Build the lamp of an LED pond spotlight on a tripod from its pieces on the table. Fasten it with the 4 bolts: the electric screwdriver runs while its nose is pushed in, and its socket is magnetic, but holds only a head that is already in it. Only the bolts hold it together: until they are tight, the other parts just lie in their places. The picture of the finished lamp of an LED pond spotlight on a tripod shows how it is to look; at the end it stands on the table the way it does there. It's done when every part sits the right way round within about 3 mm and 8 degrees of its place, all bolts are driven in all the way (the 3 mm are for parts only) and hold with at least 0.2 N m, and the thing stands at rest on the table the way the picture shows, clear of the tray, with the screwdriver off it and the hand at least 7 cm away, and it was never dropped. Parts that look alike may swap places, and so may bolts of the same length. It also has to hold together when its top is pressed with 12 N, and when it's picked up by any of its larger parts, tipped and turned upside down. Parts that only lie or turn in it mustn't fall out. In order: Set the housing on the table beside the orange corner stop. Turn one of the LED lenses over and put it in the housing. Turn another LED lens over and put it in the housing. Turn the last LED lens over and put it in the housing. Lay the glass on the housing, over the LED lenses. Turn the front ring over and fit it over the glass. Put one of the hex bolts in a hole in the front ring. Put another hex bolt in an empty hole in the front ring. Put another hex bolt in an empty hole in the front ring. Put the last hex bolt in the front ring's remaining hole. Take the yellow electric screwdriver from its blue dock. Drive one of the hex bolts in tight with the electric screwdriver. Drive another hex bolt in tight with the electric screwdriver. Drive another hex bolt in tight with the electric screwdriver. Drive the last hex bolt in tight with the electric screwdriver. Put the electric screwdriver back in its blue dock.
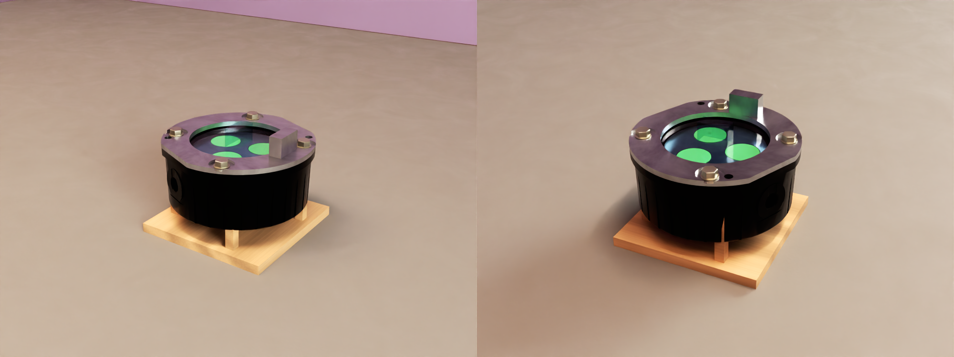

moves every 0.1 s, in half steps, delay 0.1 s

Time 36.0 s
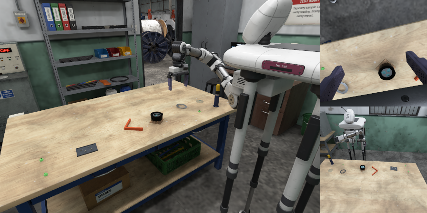C525 R524587511500600500417500444110e588558568

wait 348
R500498500
R500490500
R500476500e500476500
R500464500e500458502
R500452500e500448502
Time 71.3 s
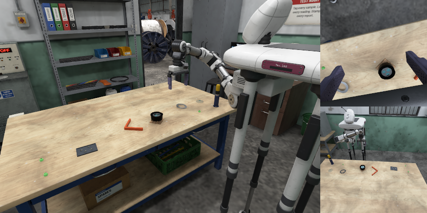C525 R523583511500600500417500444110e588553567

R500444500e500442502
R500438500e498434502
R500436500e498432506
R500436500e496430508
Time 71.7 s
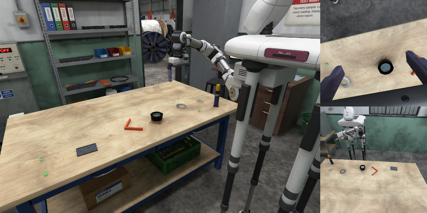C525 R523572511500600500417500444110e588544567

R500440500e496432512
R500448500e494438514
R500460500e494448516
R500474500e494460516
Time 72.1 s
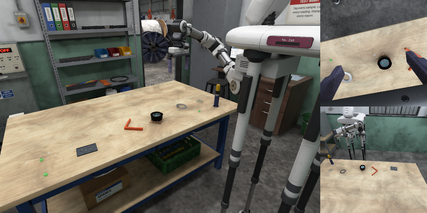C525 R523559511500600500417500444110e588532566

R500488500e494476516
hold
hold
hold
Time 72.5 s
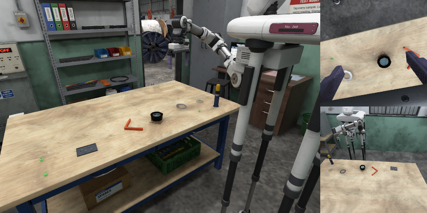C525 R523556511500600500417500444110e588527567

hold
hold
hold
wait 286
R500496500
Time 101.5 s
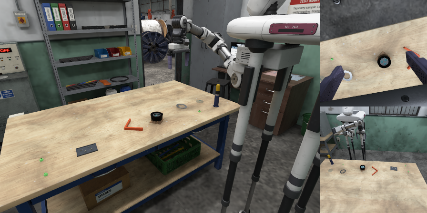C525 R523556511500600500417500444110e588527567

R496492502500502500500
R482484511500508500500
R463480521500516500500
R443478530500526500500
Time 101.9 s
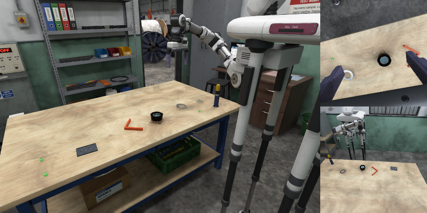C525 R519553513500600500414500450110e586525566

R429480538500534500500
R425484542500538500500
R427488542502538502500
R429492540502538502500
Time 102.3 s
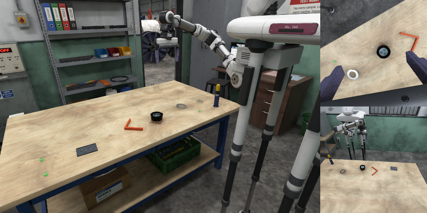C525 R506549521501600500404500471110e581522562

R433494536500538500500
R435498536500538500500
R439500534502538502500
R443502532502538502500
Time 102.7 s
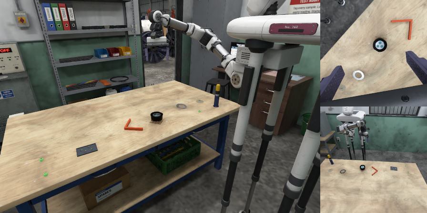C525 R492548529501600500400501499110e573520557

R447502532502538502500
R451504530500538502500
R453504531500538502500
R457506529500538500500
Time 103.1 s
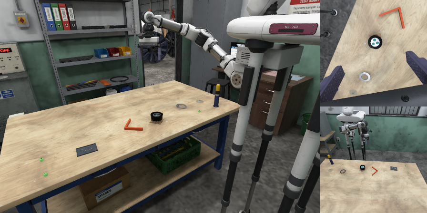C525 R479549537500600500405500531110e563521552

R461508527502538500500
R463510525502538500500
R467510525500538502497
R471510523500538502507
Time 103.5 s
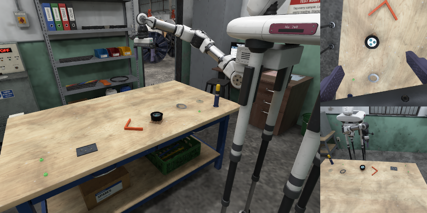C525 R471551542500600500418500557110e557522547

R475512521500538500500
R479514519502538500500
R481516517502538500500
R485516518500538500500
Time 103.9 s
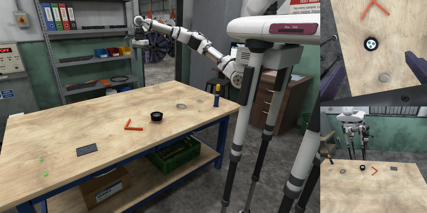C525 R467554547500600500437500578107e552524545

R490518516500536500500
R494522514500536500500
R496524512500538502500
R500524512500538502500
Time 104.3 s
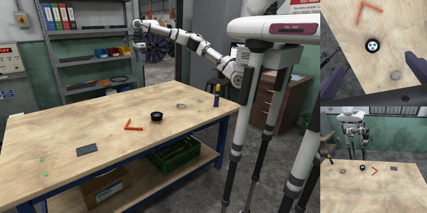C525 R465558550500600500462500592107e551526545

R504526510500538500500
R508530508500538500500
R510532508500538500500
R514536506500538500500
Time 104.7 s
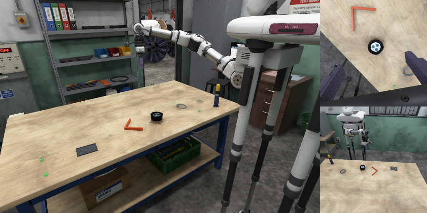C525 R467564552500600500490500599107e554527549

R518540505500536500500
R522544503500536500500
R524546503500538500500e527516533
R528552501500538500500
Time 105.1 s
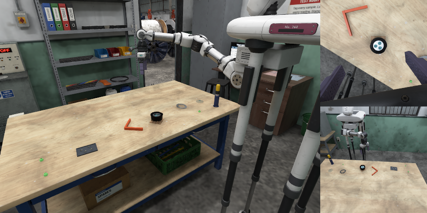C525 R470573553500600500514500599107e559528553

R530560499500538500500e531532539
R534570497500538500500
R538578497498538500500
R540588497498536500500e537530533
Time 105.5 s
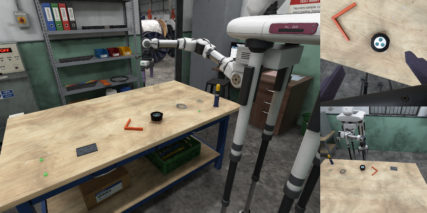C525 R477586552500600501542500591107e566534561

R540596495500532500500
R536600495500528500500
R530602495500524500500
R524602495500518500500
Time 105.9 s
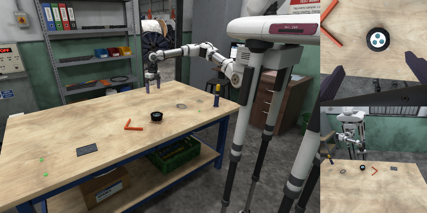C525 R485607551500600500562500578107e573540568

R520604497500512500500
R514594496500508500500
R508576498
R502560500500502500500
